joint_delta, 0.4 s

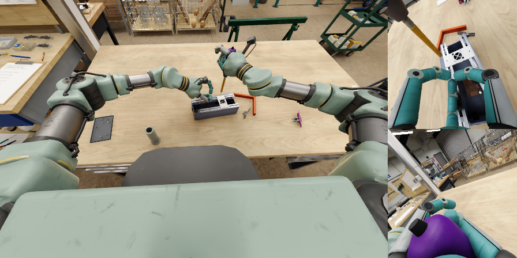R joints 69 50 -84 113 -11 -38 -101, 644 -131 269, 86 50 -3, 20 -39 -90, 10, tips 0 -1 139, -14 -8 56, 18 -13 84. L joints 75 20 -95 83 -82 33 -129, 555 -112 103, 12 -80 -58, -98 -20 8, 8, tips 0 12 132, 11 -6 133, -11 -6 132. Torso joints 332. Base. Camera 93 -6 589, 49 -2 -87, -5 -100 0

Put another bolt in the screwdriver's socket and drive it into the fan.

R483503505492478513505490t500503499i528521464m461513437 L501499498500498498503501t500500500i500500500m500500500 B500500500
